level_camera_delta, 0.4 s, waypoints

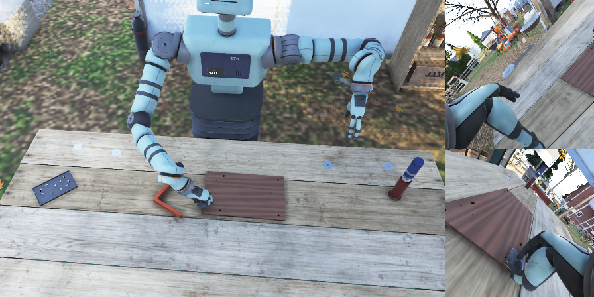R -75 1114 653, 0 100 1, 97 0 -23, 0, tips 14 32 90, 15 47 92, 5 37 59. L 421 841 791, 0 100 0, 9 0 100, 81, tips 13 10 103, 18 -89 104, 3 -89 105. Base. Camera 1905, 0 77 64, 100 0 0

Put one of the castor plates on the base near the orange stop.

R524511497499486500500t500500500i500500499m500500500 L499500500 B500500500
